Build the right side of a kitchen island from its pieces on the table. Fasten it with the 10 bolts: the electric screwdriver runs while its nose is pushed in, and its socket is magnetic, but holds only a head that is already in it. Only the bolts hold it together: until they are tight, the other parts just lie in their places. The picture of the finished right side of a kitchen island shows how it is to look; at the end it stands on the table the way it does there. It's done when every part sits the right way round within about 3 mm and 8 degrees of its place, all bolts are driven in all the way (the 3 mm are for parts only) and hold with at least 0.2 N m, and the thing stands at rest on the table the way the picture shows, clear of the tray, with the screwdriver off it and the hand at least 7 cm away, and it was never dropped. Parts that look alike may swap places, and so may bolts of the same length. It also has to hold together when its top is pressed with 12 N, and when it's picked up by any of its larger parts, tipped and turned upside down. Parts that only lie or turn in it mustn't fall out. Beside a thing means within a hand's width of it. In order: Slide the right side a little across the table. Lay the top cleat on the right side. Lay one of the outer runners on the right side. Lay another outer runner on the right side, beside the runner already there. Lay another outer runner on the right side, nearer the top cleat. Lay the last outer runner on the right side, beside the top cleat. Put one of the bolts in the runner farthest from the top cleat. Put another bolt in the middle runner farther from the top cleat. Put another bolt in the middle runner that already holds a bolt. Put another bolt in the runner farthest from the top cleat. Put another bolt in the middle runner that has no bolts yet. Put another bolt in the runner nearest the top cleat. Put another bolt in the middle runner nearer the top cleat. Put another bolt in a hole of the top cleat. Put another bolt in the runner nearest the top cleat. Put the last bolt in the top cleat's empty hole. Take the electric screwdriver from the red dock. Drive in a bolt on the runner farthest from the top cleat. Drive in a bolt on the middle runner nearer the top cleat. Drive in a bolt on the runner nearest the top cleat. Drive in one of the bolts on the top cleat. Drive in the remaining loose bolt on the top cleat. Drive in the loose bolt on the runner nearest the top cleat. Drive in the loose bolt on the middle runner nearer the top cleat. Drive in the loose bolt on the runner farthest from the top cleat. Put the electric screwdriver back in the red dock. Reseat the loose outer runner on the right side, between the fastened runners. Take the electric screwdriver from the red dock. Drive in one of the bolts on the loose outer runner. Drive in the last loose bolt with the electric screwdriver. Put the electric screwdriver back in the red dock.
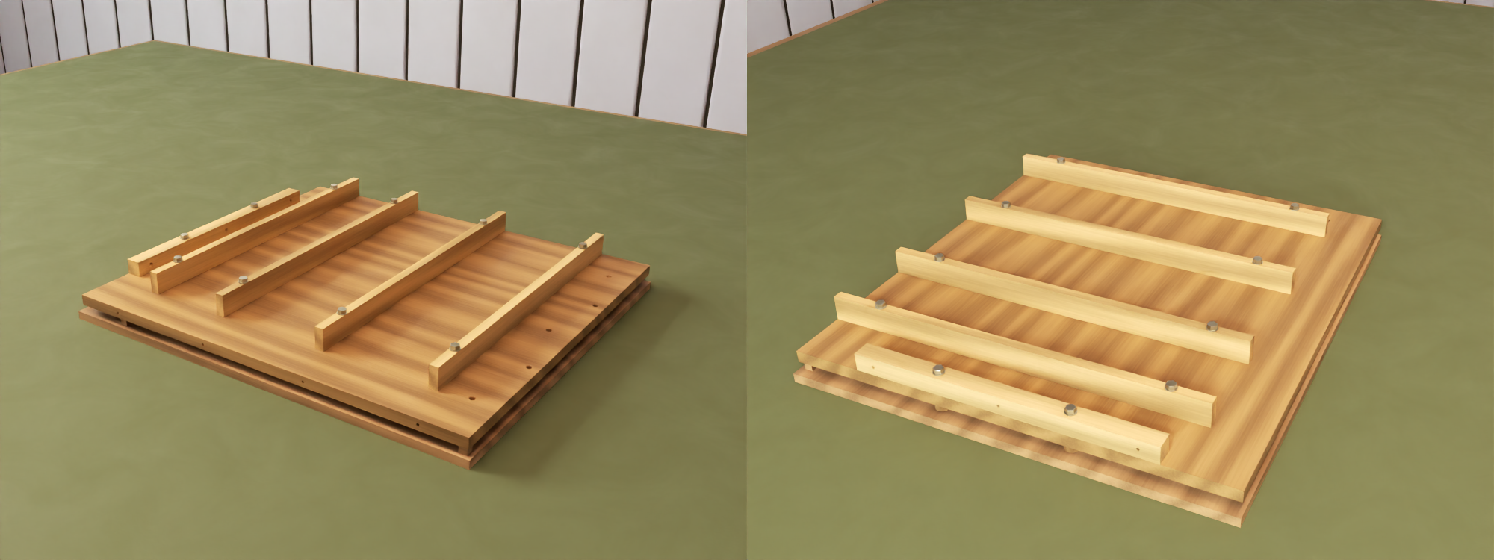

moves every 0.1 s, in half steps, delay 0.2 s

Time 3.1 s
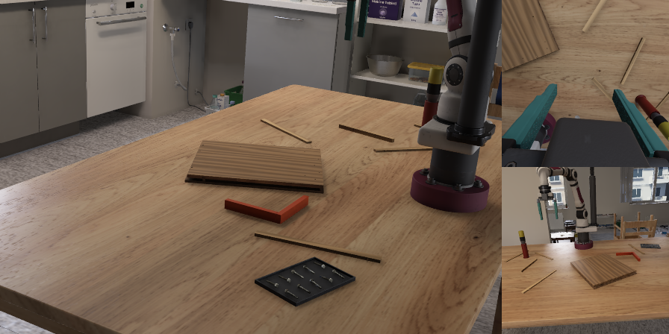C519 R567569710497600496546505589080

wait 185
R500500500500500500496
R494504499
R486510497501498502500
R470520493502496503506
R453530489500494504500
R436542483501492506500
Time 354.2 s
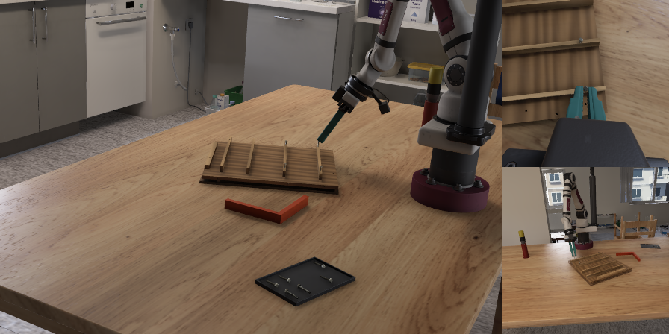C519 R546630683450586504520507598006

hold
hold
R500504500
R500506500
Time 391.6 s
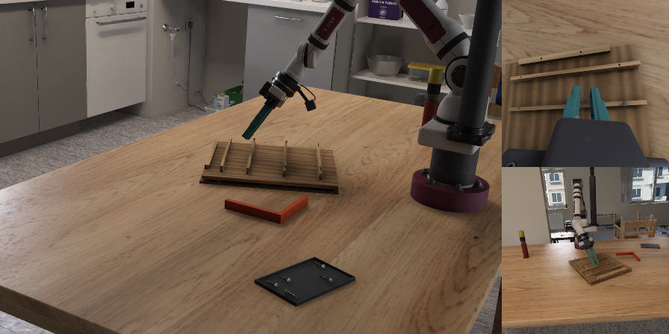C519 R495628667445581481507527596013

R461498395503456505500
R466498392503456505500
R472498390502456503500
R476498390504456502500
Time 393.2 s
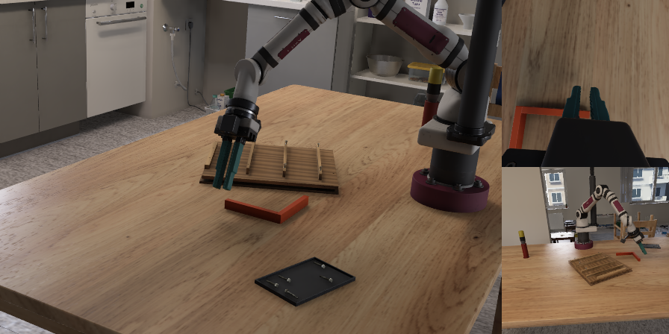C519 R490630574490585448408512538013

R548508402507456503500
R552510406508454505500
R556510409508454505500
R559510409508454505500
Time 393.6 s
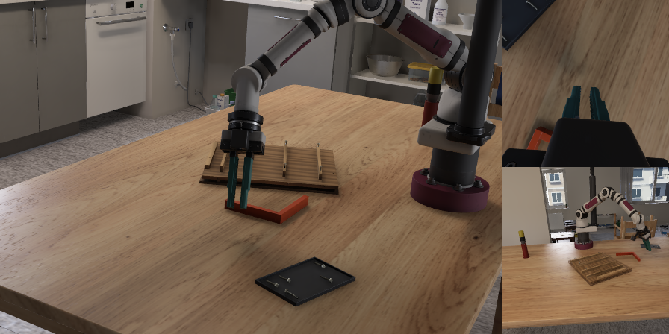C519 R500632553504588452401508508013

R563510412508456505500
R566510417510456505500
R569508422510456505500
R573508424509454506500
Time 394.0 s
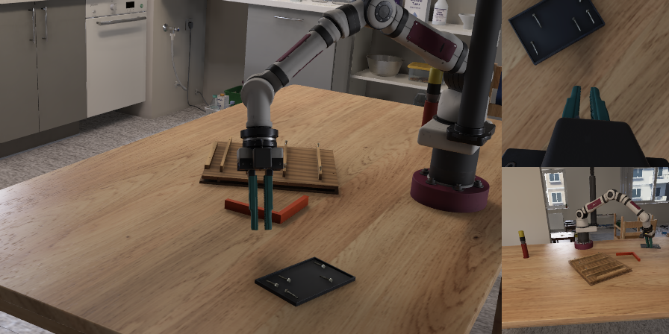C519 R513634535514591461403505476013

R572508427509456506500
R571508432509458506500
R566510440509462506500
R554512455506470506500
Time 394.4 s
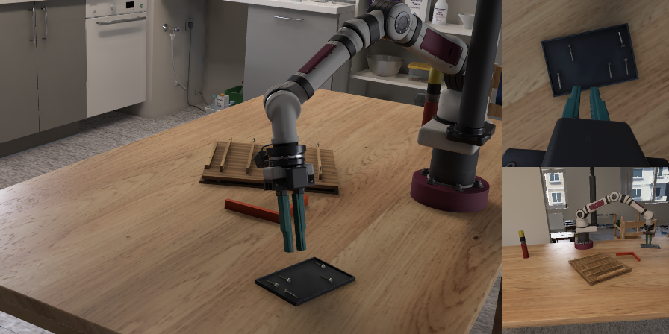C519 R529636520521594474415504447013

R539512469503480505500
R524510482502488503500
R513508490
R504504495500498500500
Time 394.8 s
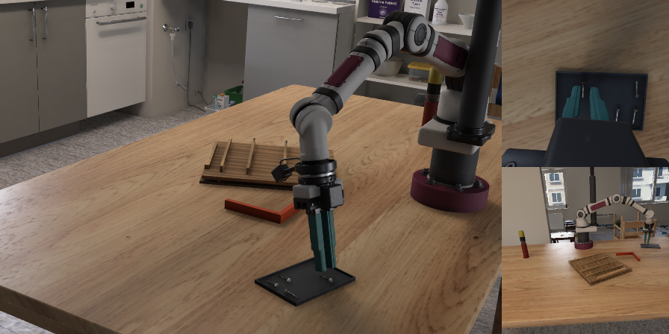C519 R540638512521596483427503431013

hold
R500500500
hold
hold
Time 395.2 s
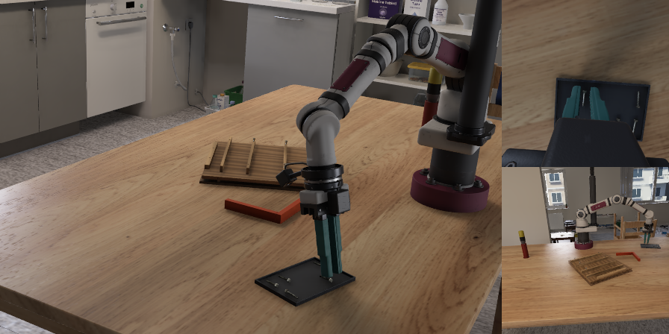C519 R541639511521596483428503430013

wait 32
R500502500
R500506500
R500512500
R500514500
R499512498
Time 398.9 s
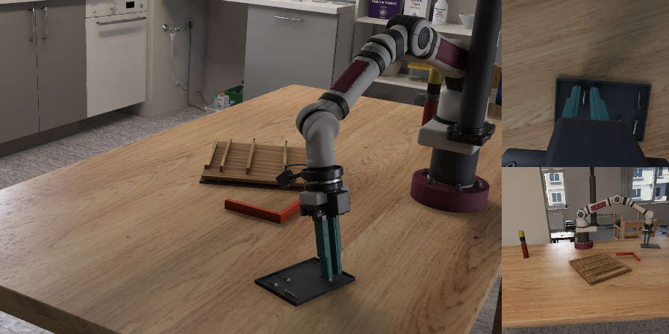C519 R541641511521596483428503430013

R499508498
R502508499
hold
hold
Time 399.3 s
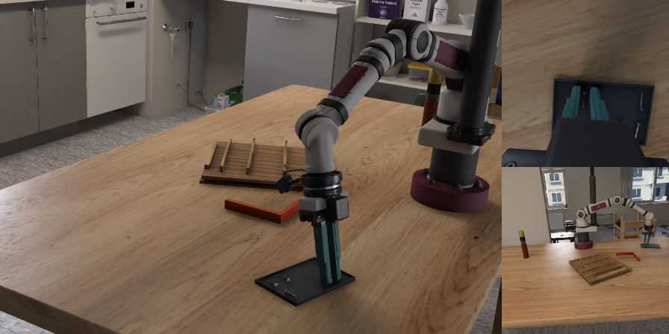C519 R541643511521596483428503430013

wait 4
R500502500499500498496
hold
hold
hold
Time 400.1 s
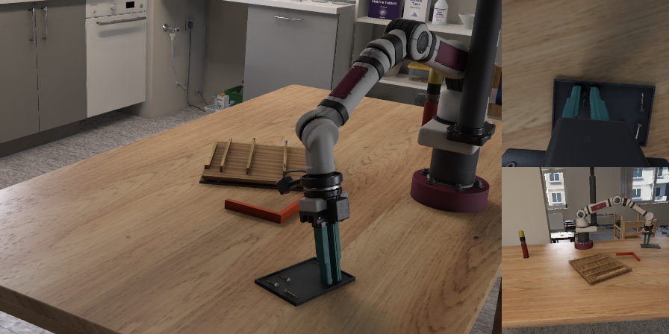C519 R541643511521596483428503430013

R500502500500500500497
hold
hold
hold
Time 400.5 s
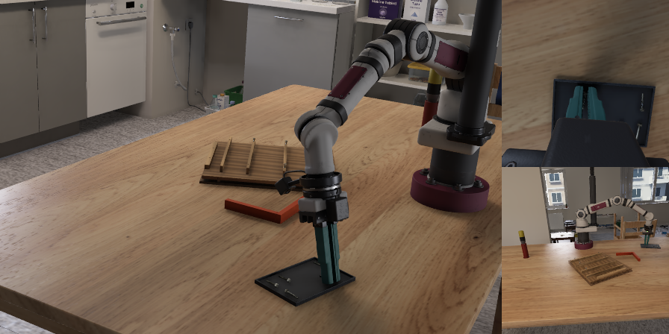C519 R541643511521596483428503430006

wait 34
R500500500
R501496502500502500500
R498490501502504499500
R498486501504510500500
R498484501506518499500
R498484504510530496500
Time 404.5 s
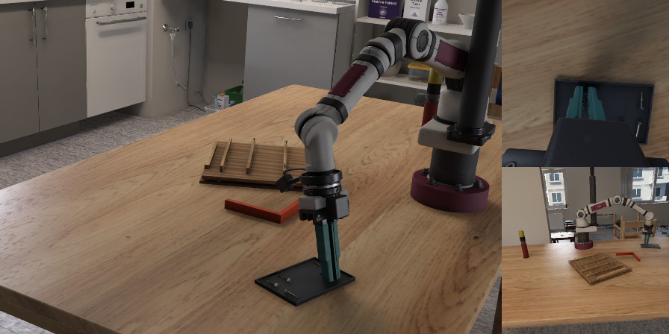C519 R540641511521596483426504433006

R495484503513540494500
R493488504515550493500
R494490506517554494500
R493492507517558494500
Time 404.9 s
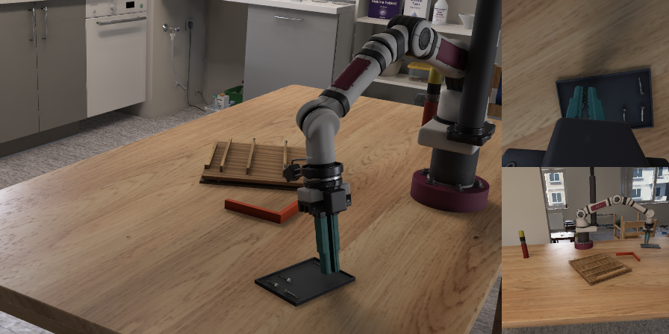C519 R539638512520597486411512456006

R493492507517558497500
R493494507517560497500
R494494506518560498500
R494496506516560499500
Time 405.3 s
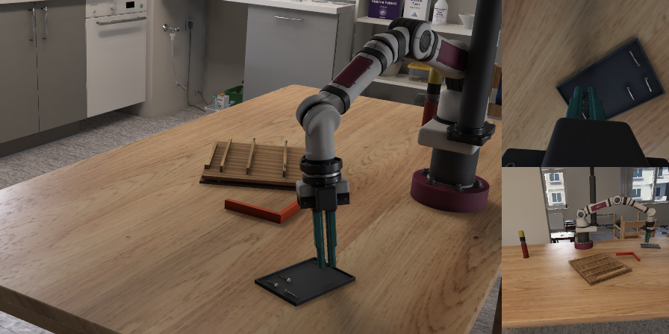C519 R537637514518598490402518498006

R494496506515560502500
R492496505514560503500
R492498505514560503500
R494498506514560503500
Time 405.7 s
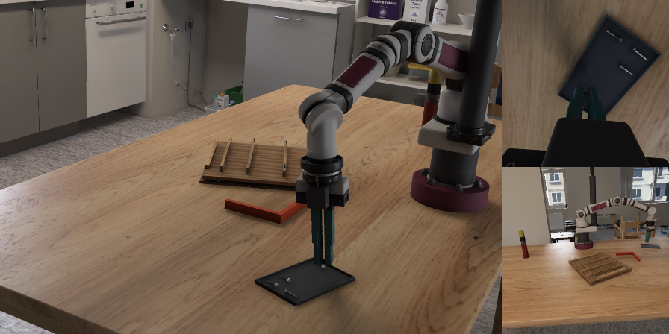C519 R535636516514599494410515542006

R494498506512560504500
R492498505511560507500
R492500505511560507500
R492500505511560507500
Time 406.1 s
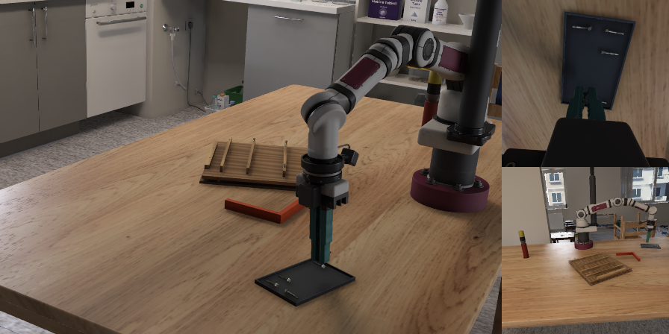C519 R533635518509600499436507577006

R494502506511560510500
R494502506509560511500
R492502505507560512500
R492502505507560512500
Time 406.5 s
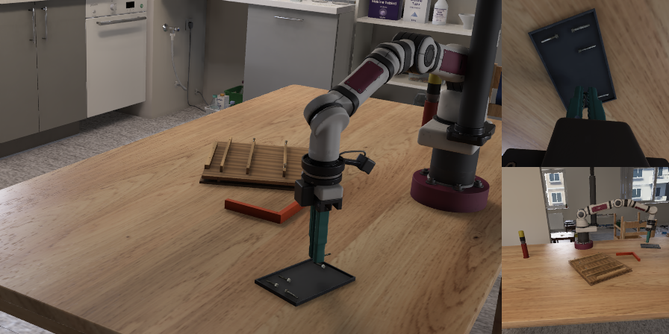C519 R532636520503600504474497597006

R492504505507560512500
R493504507507560515500
R492504505505560516500
R493506504503560517500
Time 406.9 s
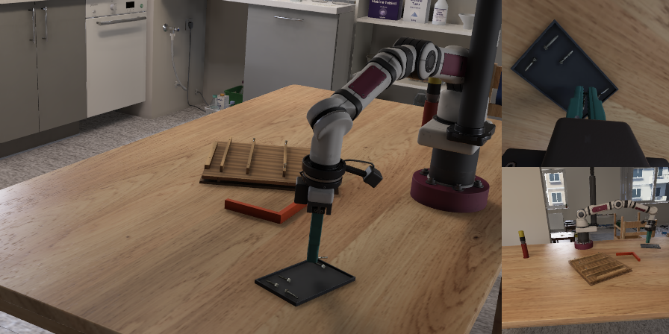C519 R530636522496599509518491598006

R493506504503560517500
R493506504503560517500
R492508505502558518500
R493510504502554518500
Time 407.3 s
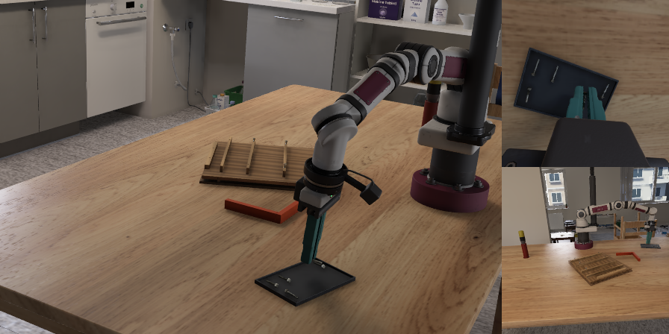C519 R529637524490598515559493581006

R495512503501548516500
R495512503498538513500
R495514503499528510500
R497516502500516507500
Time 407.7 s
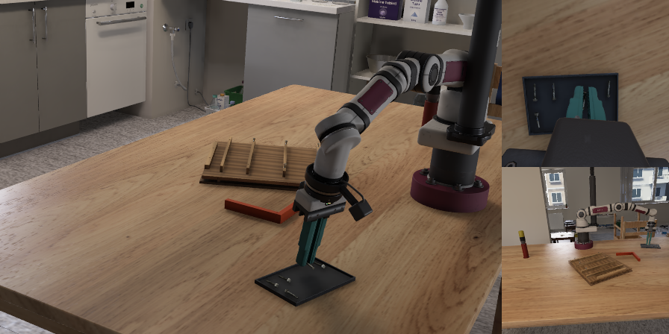C519 R528639525485597520583501556006

R498514501500508504500
R500508500
R500504500
hold
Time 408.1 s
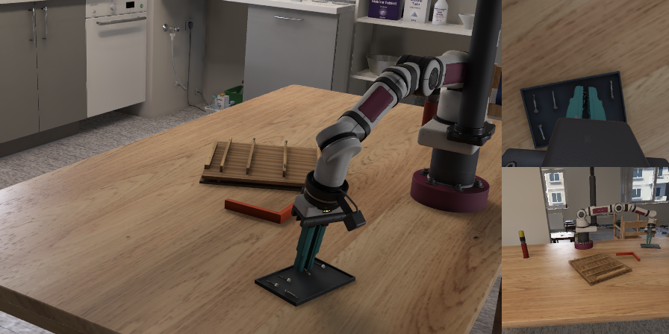C519 R528642525483596522587504549006

hold
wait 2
R500500500499502498507
hold
R500502500500500500500
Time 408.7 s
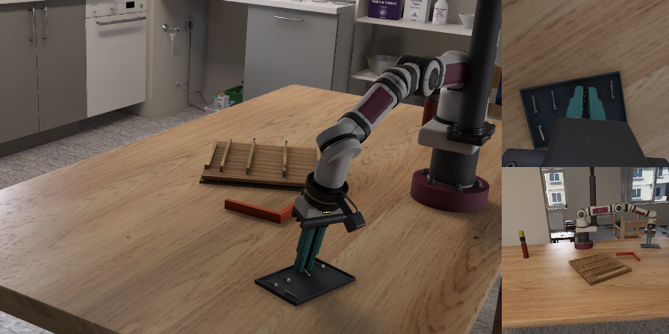C519 R528642525484596521587504549007

hold
R500500500
hold
hold
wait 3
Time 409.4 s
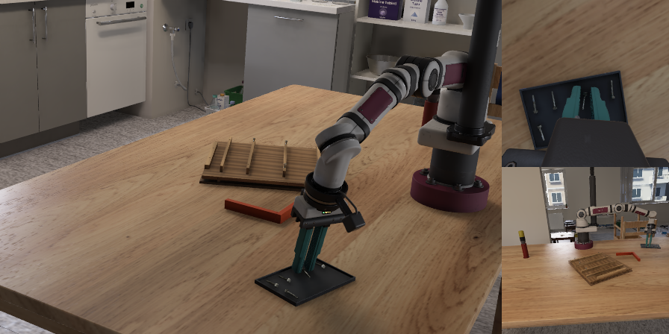C519 R528642525484596521587504549013

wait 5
R500498500
R500494500
R500488500499500498500
R499484498495500496500
R499482498486500492500
R502482499477498486500
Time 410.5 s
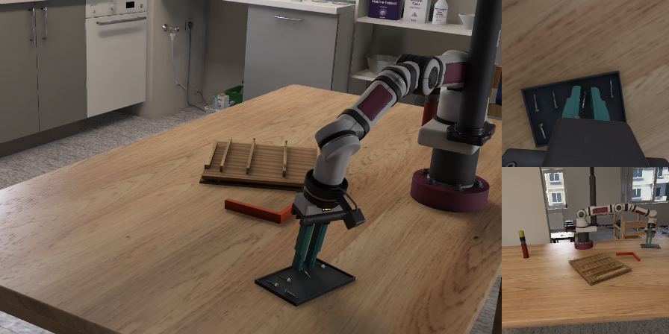C519 R528640525485597520587503549013

R507484496463498478500
R510486496453500473500
R508488497446502470500
R506490499443504469500
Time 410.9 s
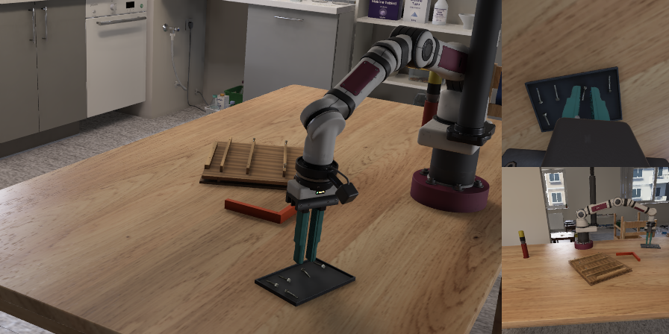C519 R530638523499600496587503549013

R503496498442504470500
R502500499442504470500
R499506498442504470500
R498508497444502474500
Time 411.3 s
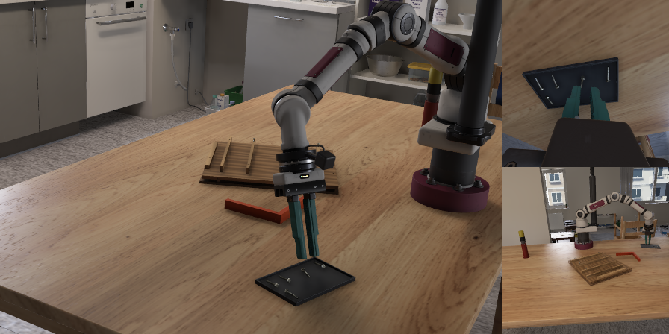C519 R532637521518589457589504545013

R495508496450502479500
R493506497459504483500
R494506499471504487500
R498504501481502493500
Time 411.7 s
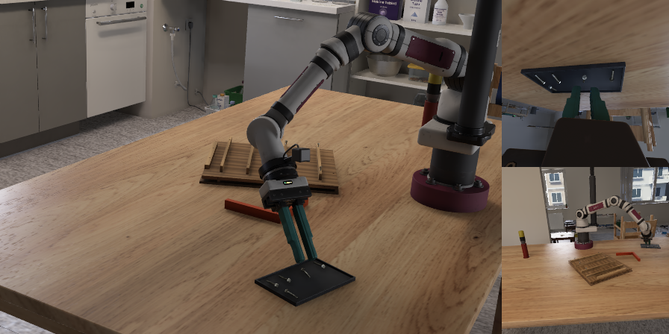C519 R531637519529565430591505542013

R498504501
hold
hold
hold
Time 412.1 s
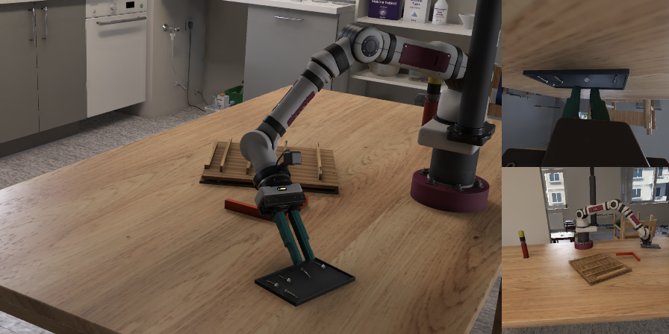C519 R531638518530558424591505540013

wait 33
R502502499
R502508499500502500500
R503512498500504500500
R502514499
R500512500
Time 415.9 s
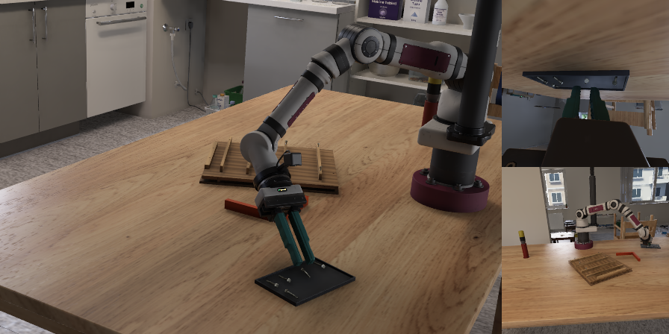C519 R531639518530558424592505540013

R500510500
R500506500
R500504500
hold
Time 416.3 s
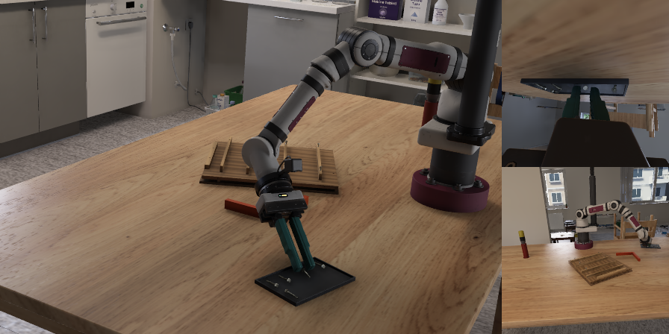C519 R531641518529558424592505539013

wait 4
R501502502500500500496
hold
hold
R502502499502500499497
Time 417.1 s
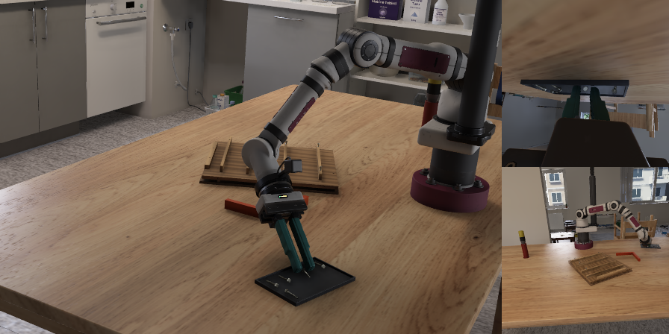C519 R531641518529557423592505539012

hold
hold
R500502500
hold
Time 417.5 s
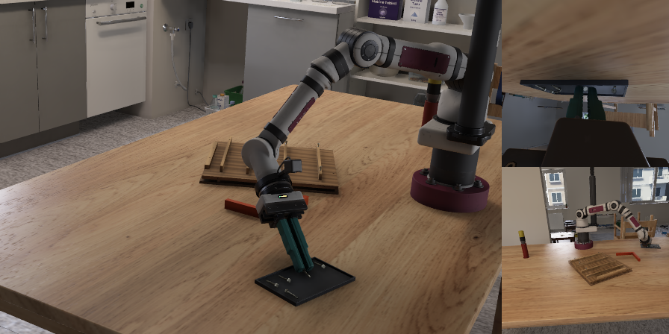C519 R531641518529558424592504539006

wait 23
R500502500501500502497
R500500500
R500496500
R498488501
R496480505501498502500
R486478516502496503500
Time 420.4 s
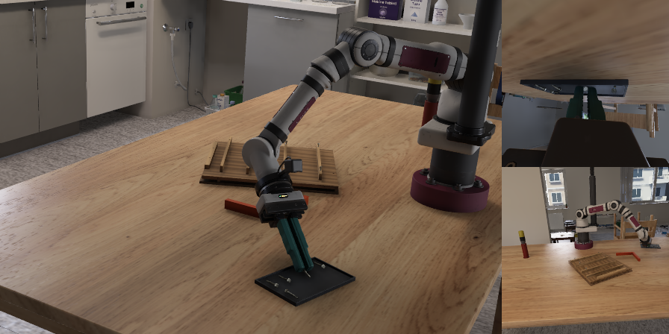C519 R531640518529558424592505539006

R476476526504494507500
R462478545509492511500
R452482563512490516500
R441486576515486521500
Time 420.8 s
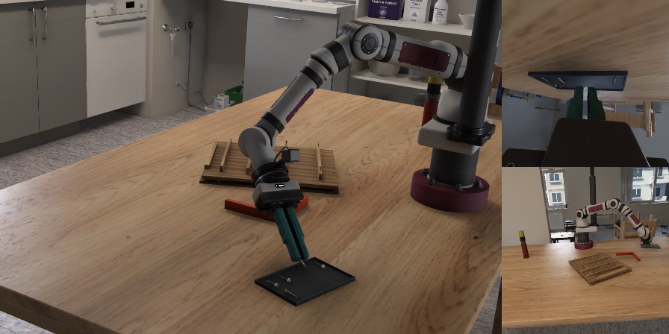C519 R528636522529561426591507542006

R438486586516484523500
R436488594518484522500
R438488597519486523500
R442490600519486523500
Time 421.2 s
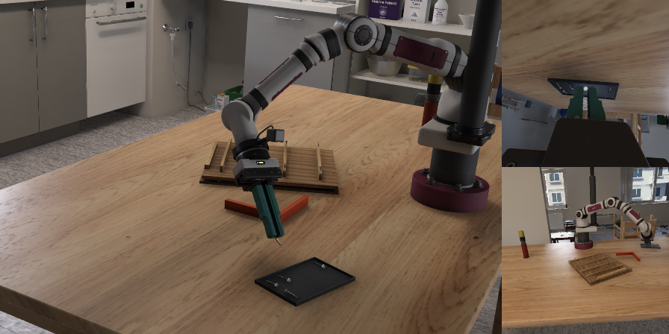C519 R515633539526572436584515551006

R446490602519484523500
R451492603519484523500
R455492606519484523500
R460492607518484522500
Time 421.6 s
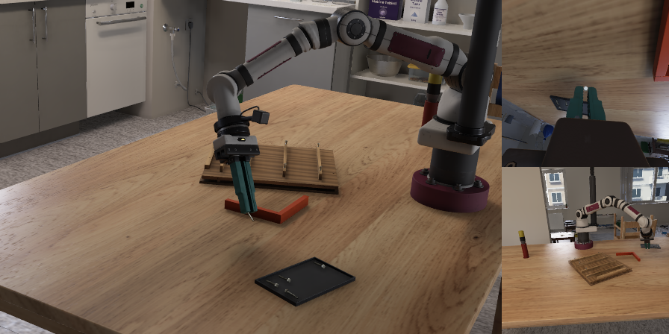C519 R503631561519583448576521562006

R461492609518484522500
R464494609519484523500
R467494610519484523500
R472494611519484523500
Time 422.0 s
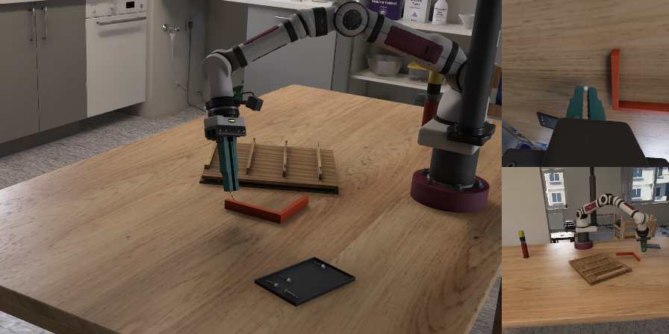C519 R494630583510591460564525572006

R475494612519486523500
R479494614519486523500
R482496615518484522500
R486496614518484522500
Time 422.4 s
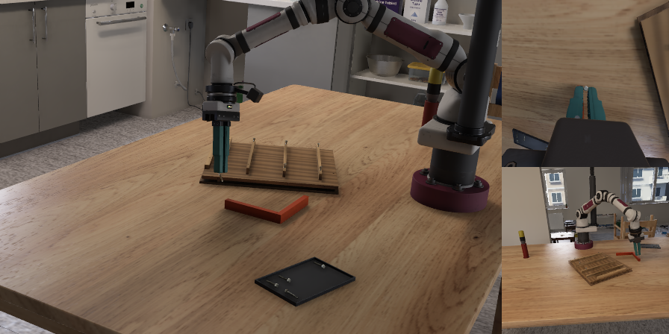C519 R487629607498596471552525581006

R491496614519484523500
R495496614521484522500
R498496614521484522500
R502496614519484523500
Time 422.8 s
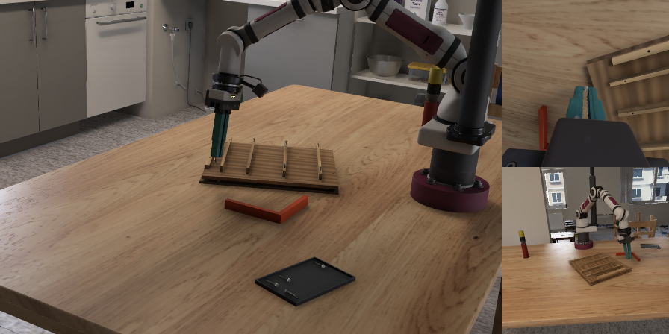C519 R483627631485597482539523589006

R507498611516486523500
R512498610518486522500
R515498608519484523500
R519498603518484522500
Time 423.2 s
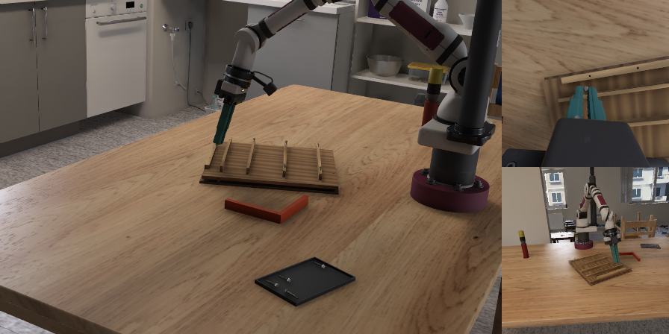C519 R483626654470595491525517595006

R522498597517486520500
R523504587516490518500
R522510573514492515500
R516512552511494510500
